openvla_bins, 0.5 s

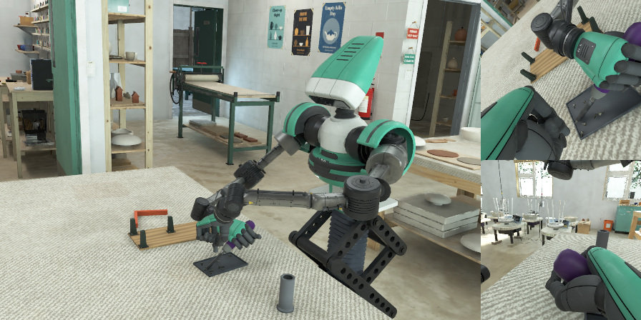R 51 277 1454, 67 70 23, 45 -14 -88, 0, tips 35 62 104, 20 35 72, 5 36 69, -9 32 63, -22 31 60. L -75 264 1320, -5 97 25, 61 22 -76, 0, tips 21 -44 81, 17 -48 124, 6 -43 74, -10 -40 66, -22 -39 60. Base. Camera 686, 5 -97 -25

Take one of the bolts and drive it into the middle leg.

127 131 127 126 127 131 0 128 128 128 128 128 128 128 128 128 128 128 128 128 128 128 128 128 128 128 128 128 0 128 128 128 128 128 128 128 128 128 128 128 128 128 128 128 128 128 128
